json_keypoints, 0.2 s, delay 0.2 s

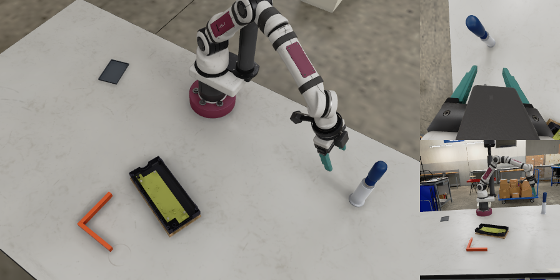R 136 484 224, -23 30 -93, 97 -5 -26, 60. Camera 766 509 1086, -47 -32 -83, -56 83 0
{"arm": {"points": [163.2, 448.1, 334.9, 97.3, 485.7, 233.8, 174.1, 481.4, 213.5]}}

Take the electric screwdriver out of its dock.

{"arm": {"points": [121.0, 517.0, 360.5, 65.0, 544.7, 250.6, 140.3, 570.6, 247.6]}}
